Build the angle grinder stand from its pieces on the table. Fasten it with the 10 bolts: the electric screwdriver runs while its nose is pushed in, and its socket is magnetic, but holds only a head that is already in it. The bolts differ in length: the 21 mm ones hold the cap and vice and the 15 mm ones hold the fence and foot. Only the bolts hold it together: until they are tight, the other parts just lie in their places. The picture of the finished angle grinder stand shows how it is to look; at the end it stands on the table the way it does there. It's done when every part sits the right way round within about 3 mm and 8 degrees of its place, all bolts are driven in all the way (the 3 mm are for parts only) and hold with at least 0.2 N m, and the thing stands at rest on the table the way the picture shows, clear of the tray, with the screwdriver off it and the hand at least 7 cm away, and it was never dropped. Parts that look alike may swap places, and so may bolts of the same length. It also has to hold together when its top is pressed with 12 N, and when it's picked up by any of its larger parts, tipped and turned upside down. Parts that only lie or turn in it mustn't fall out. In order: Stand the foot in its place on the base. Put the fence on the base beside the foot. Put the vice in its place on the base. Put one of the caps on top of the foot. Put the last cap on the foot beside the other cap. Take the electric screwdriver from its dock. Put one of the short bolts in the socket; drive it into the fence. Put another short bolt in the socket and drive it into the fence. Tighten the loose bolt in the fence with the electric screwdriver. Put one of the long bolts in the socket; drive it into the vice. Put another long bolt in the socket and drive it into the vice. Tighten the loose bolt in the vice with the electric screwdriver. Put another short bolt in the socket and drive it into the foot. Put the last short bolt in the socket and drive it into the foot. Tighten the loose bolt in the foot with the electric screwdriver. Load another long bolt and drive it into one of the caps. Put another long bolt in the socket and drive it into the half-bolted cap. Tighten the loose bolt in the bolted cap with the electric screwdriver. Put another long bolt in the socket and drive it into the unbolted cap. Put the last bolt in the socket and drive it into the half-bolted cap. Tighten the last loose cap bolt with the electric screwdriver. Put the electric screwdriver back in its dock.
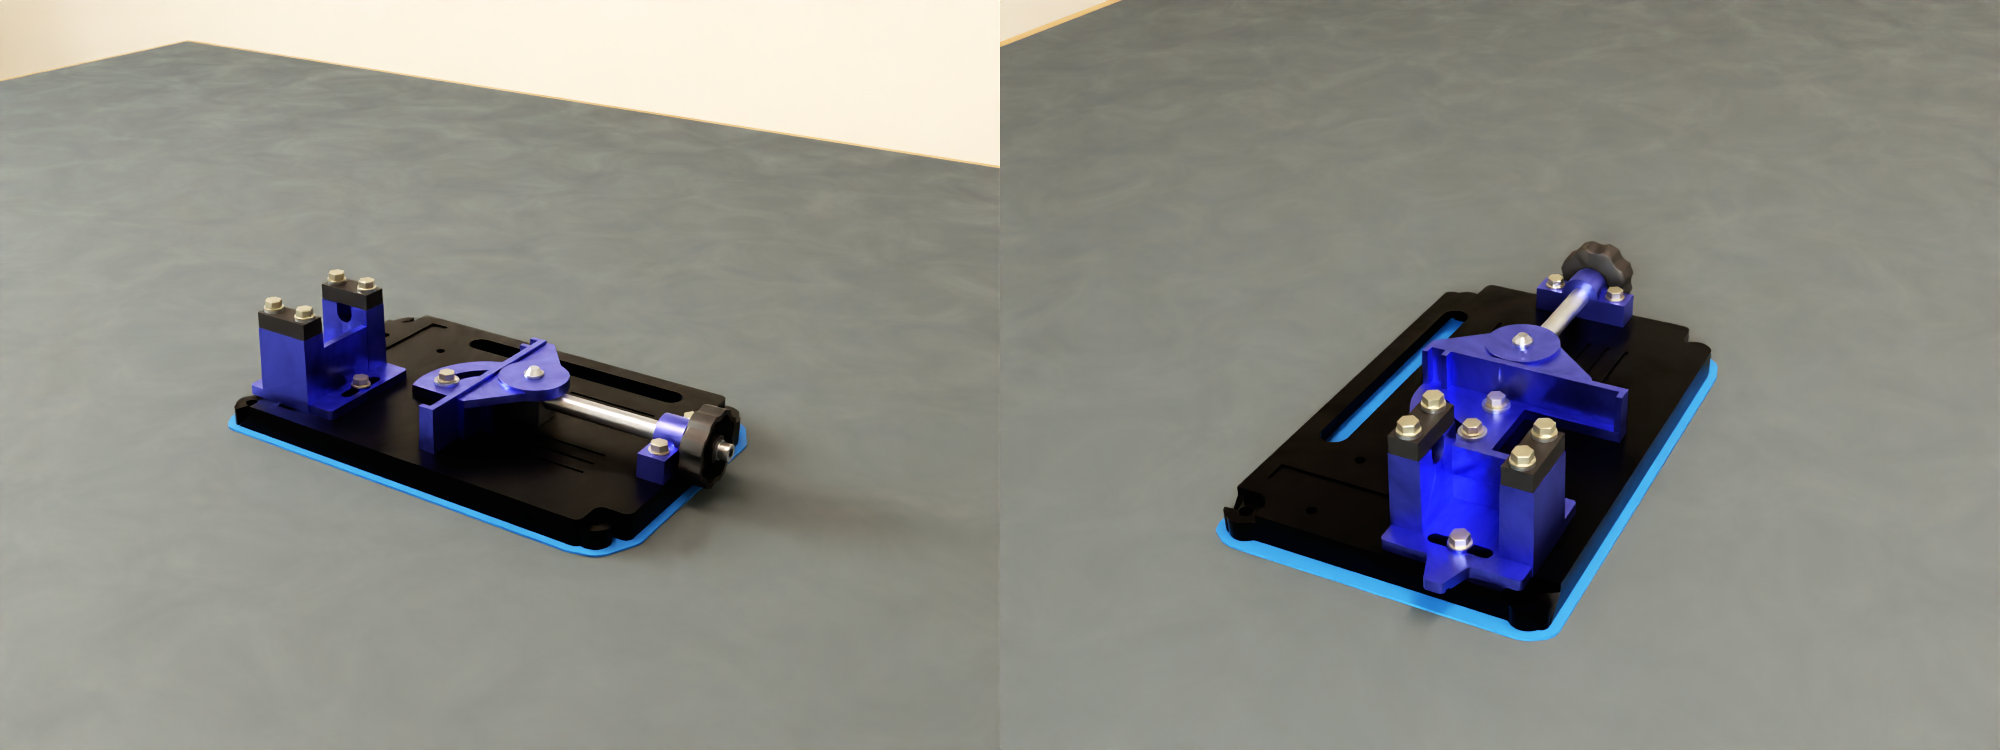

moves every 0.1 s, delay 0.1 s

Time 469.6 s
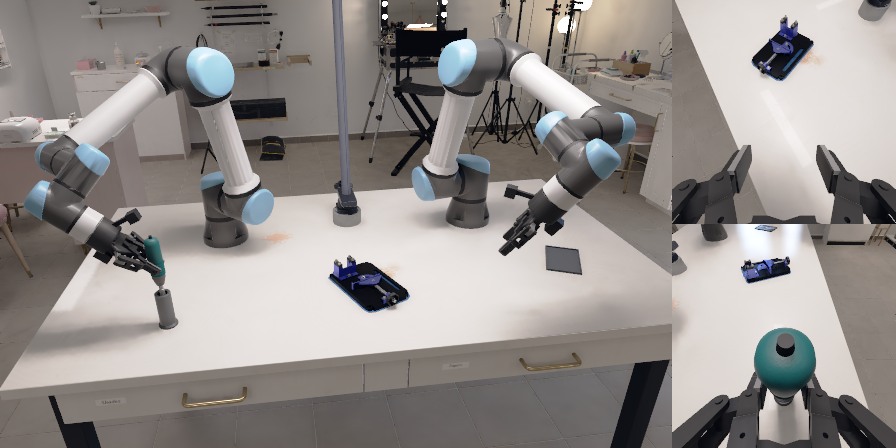C526 R391657518574567509512500401035 L600648522447582523540500592070

R500509500
hold
hold
hold
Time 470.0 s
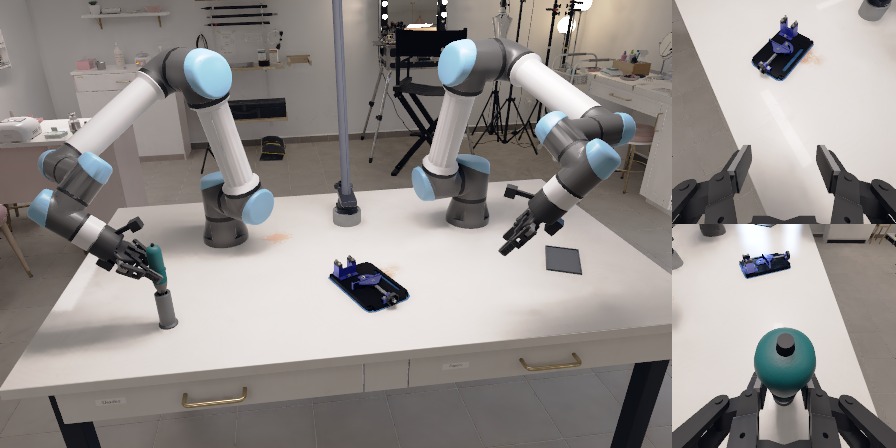C526 R391660518574567509512499401035 L600648522447582523540500592070

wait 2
R499500500
R499501500
R499502500
R500503500
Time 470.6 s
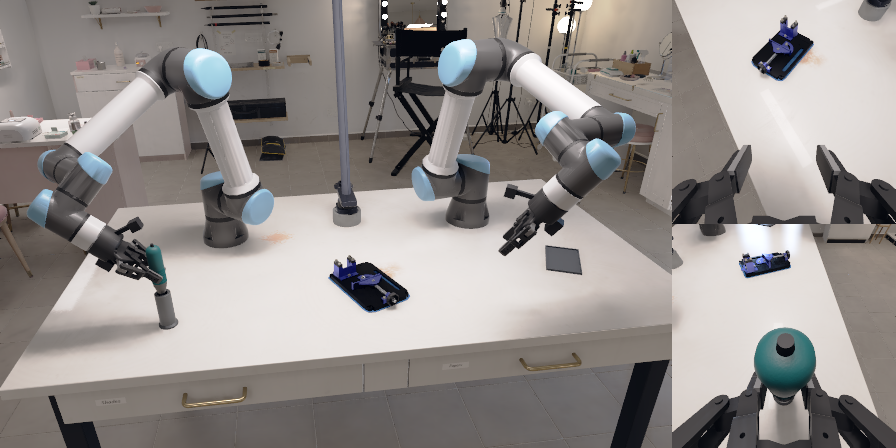C526 R391660518574567509512499401035 L600648522447582523540500592070

R500503500
R499504500
R499504500
R500504500
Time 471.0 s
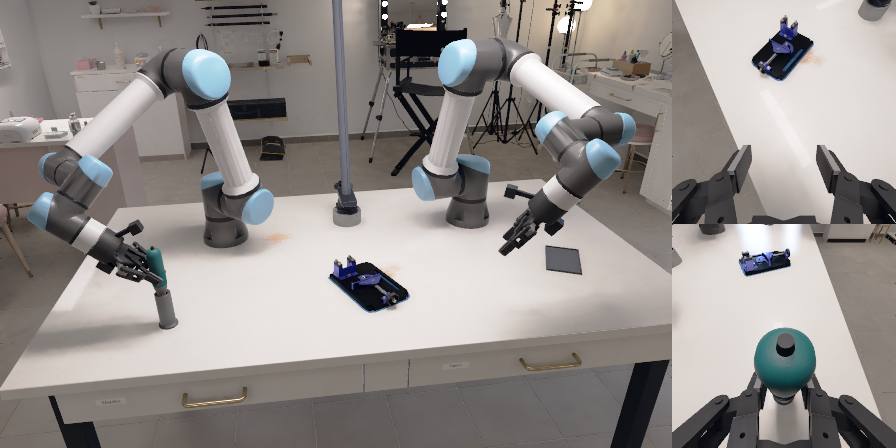C526 R391663518574567509512499401035 L600648522447582523540500592070

R500504500
R500504500
R499504500
R500499500
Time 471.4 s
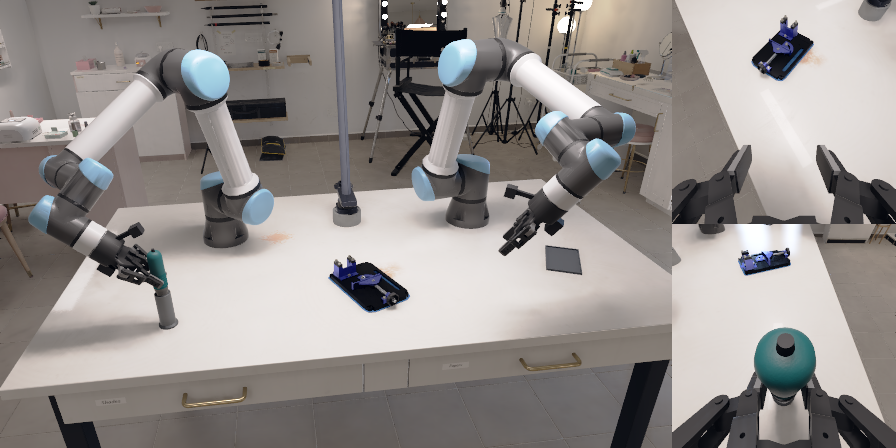C526 R391664518574567509512499401035 L600648522447582523540500592070

hold
hold
hold
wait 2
R499500500500500500535
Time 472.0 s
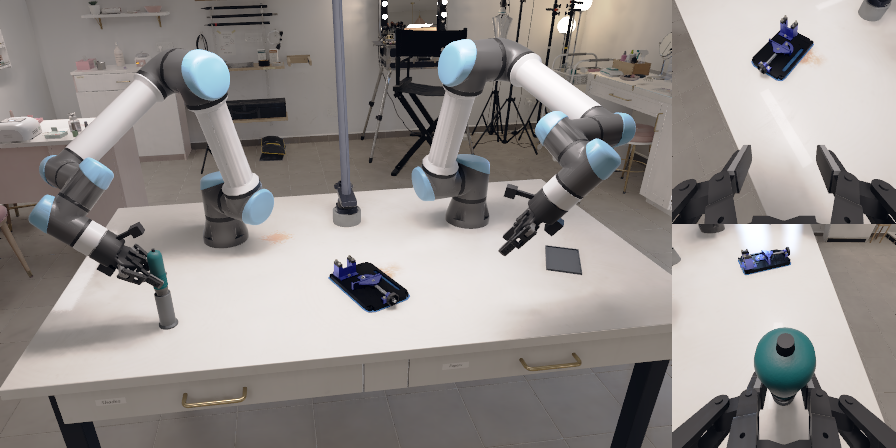C526 R391664518574567509512499401035 L600648522447582523540500592070

hold
hold
hold
hold
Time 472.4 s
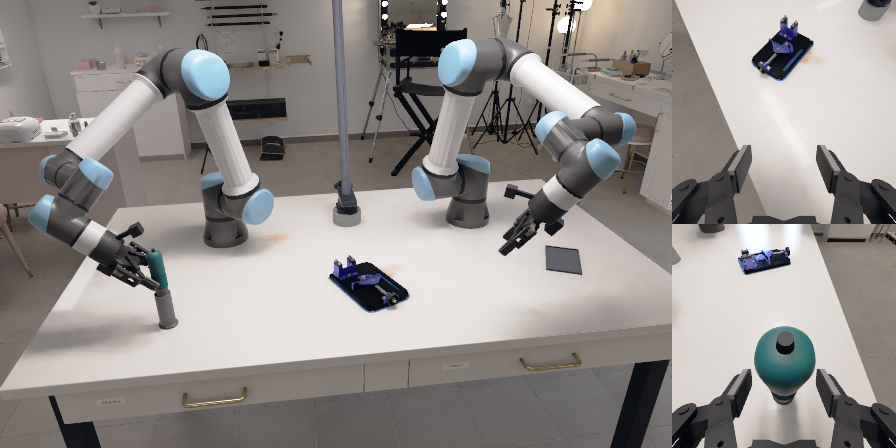C526 R391663518574567509512499401070 L600648522447582523540500592070

R498499500
R495496500
R491492499
R486487499
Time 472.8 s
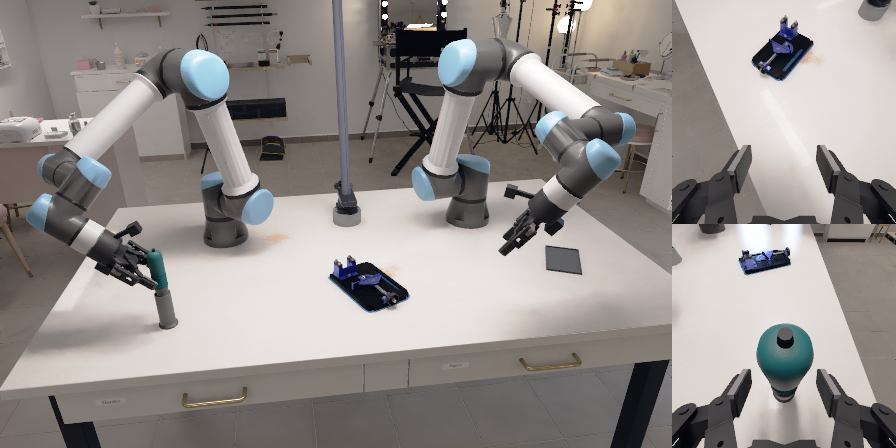C526 R389662517574567508512499401070 L600648522447582523540500592070

R482482499
R479476498
R480473498
R482473499
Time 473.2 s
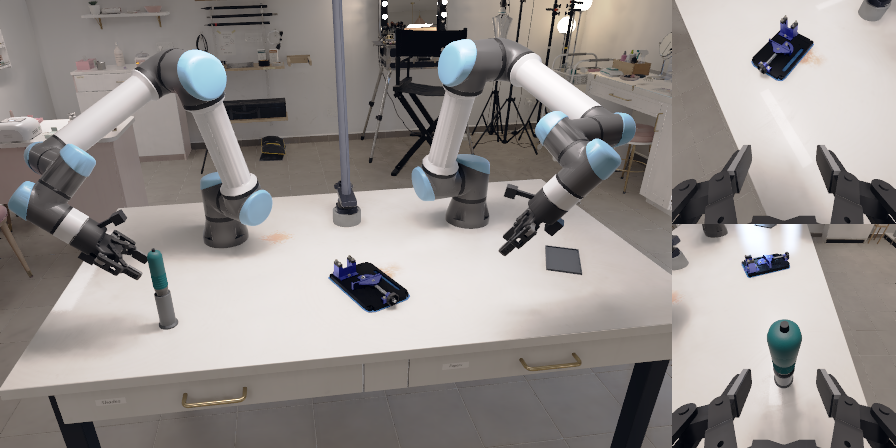C526 R380652516574567508512499401070 L600648522447582523540500592070

R487479499
R492486500
R496493500
hold
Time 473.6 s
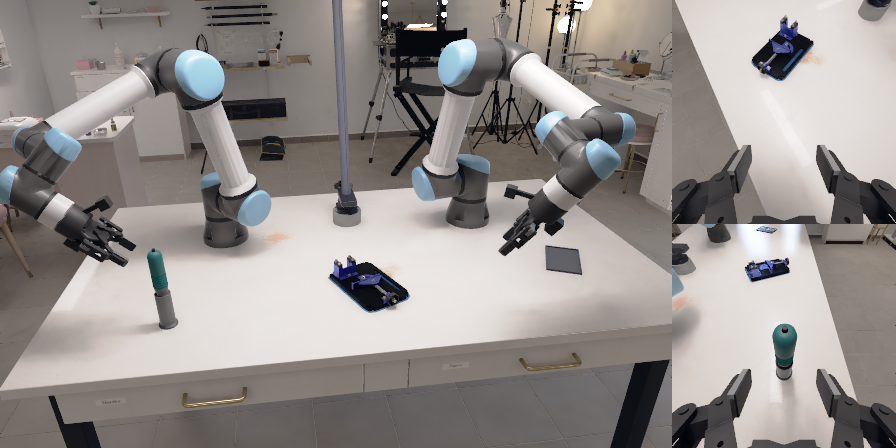C526 R376645516574567508512499401070 L600648522447582523540500592070

hold
hold
hold
hold
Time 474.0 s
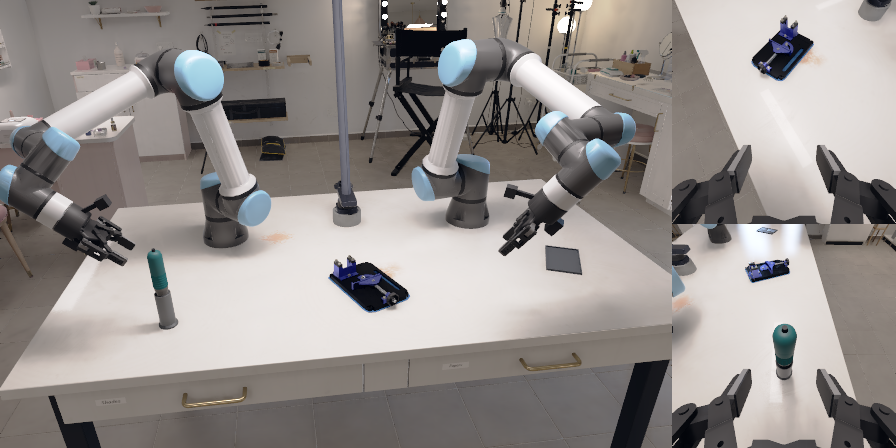C526 R376645516574567509512499401070 L600648522447582523540500592070

hold
hold
hold
hold
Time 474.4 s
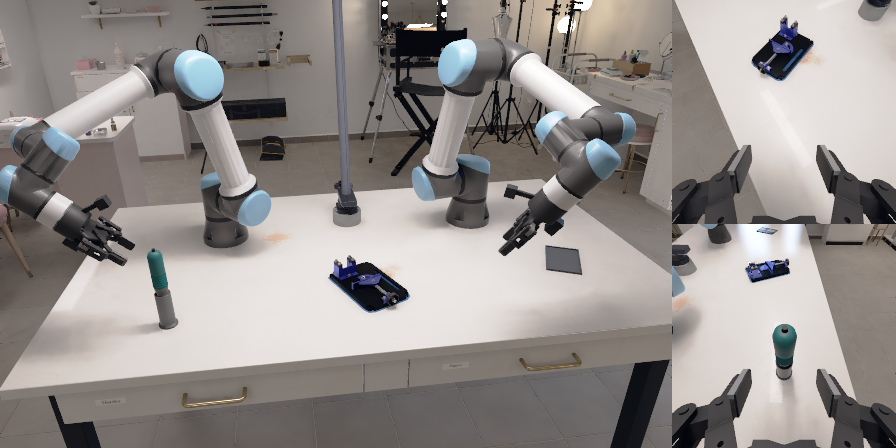C526 R376645516574567509512499401070 L600648522447582523540500592070

done
